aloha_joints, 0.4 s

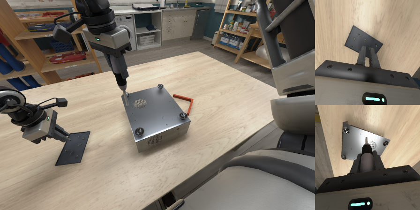R joints 132 16 -120 88 -55 83 -61, 456 -83 319, 6 -11 -99, 88 47 0, 31. L joints 75 44 -82 94 -96 83 -42, 474 180 104, 1 -13 -99, -100 3 -1, 12. Torso joints 384. Base. Head -27 45. Camera 112 -38 499, 63 -33 -71, -46 -89 0
[1.317, 0.763, -1.436, 1.642, -1.678, 1.440, -0.741, 0.11, 2.306, 0.282, -2.095, 1.527, -0.957, 1.449, -1.059, 0.28, 0.384, 0.000, 0.000, 0.000, -0.479, 0.787]

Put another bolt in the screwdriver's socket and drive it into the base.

[1.266, 0.649, -1.554, 1.505, -1.805, 1.381, -0.744, 0.11, 2.247, 0.298, -2.162, 1.564, -1.010, 1.349, -1.053, 0.01, 0.384, 0.000, 0.000, 0.000, -0.478, 0.787]
